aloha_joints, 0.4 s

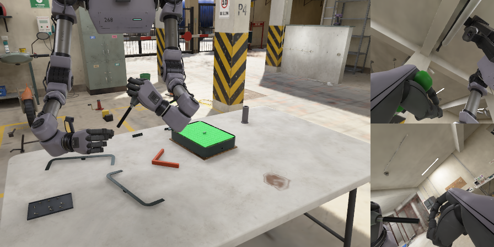R joints 16 11 60 121 -64 -45, 535 -102 294, 4 100 -6, 90 -1 43, 0, tips 16 40 108, 21 50 109, 5 44 66, -12 42 58, -28 39 53. L joints 21 -7 62 122 -110 -42, 382 -29 422, -72 -68 15, -45 29 -84, 5, tips 14 -20 127, 20 -36 118, 5 -44 78, -11 -39 76, -27 -36 73. Torso joints 663. Base. Camera 1361 -121 641, -89 28 -37, 30 95 -1
[0.361, -0.117, 1.075, 2.134, -1.917, -0.730, 0.05, 0.014, -0.020, 0.127, 0.020, -0.036, 0.118, 0.005, -0.044, 0.078, -0.011, -0.039, 0.076, -0.027, -0.036, 0.073, 0.272, 0.186, 1.045, 2.118, -1.125, -0.785, 0.00, 0.016, 0.040, 0.108, 0.021, 0.050, 0.109, 0.005, 0.044, 0.066, -0.012, 0.042, 0.058, -0.028, 0.039, 0.053, 0.663, 0.000, 0.000, 0.000]

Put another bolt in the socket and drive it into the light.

[0.363, -0.117, 1.078, 2.131, -1.918, -0.731, 0.00, 0.015, -0.027, 0.127, 0.019, -0.035, 0.117, 0.005, -0.044, 0.074, -0.011, -0.040, 0.066, -0.028, -0.038, 0.059, 0.149, 0.170, 1.297, 1.998, -0.943, -0.633, 0.00, 0.017, 0.043, 0.107, 0.021, 0.046, 0.107, 0.005, 0.044, 0.066, -0.011, 0.041, 0.059, -0.027, 0.038, 0.054, 0.663, 0.000, 0.000, 0.000]
